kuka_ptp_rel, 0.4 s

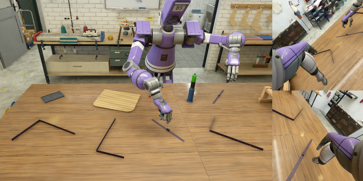R joints 82 20 -45 63 55 -61 -14, 670 -92 852, 2 1 -100, 78 62 2, 18, tips 15 24 125, 15 70 125, 6 43 74, -10 40 66. L joints 79 82 -37 118 81 -70 20, 472 324 1044, 0 -1 -100, -97 25 -1, 96, tips 15 12 123, 21 -106 124, 4 -106 125, -13 -107 122. Torso joints 417. Base. Camera 1521 -305 1547, -86 5 -50, 4 100 2

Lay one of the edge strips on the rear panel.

R: PTP_REL {A1 1.24, A2 -2.66, A3 -0.37, A4 -4.96, A5 0.04, A6 0.76, A7 -1.40}
R: GRIP(17.9)
L: PTP_REL {A1 -0.83, A2 1.20, A3 -0.27, A4 0.15, A5 0.06, A6 1.30, A7 -0.60}
